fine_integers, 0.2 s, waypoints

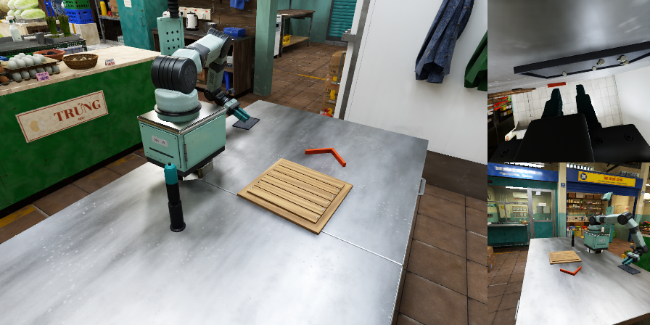R -25 467 44, 88 9 -47, -10 99 0, 25. Camera 711 -725 649, -45 72 -53, 84 54 2
-2453,46750,4443,-1087,20555,636,2484

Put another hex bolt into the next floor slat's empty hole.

-2450,46744,4344,-1088,20557,631,2484
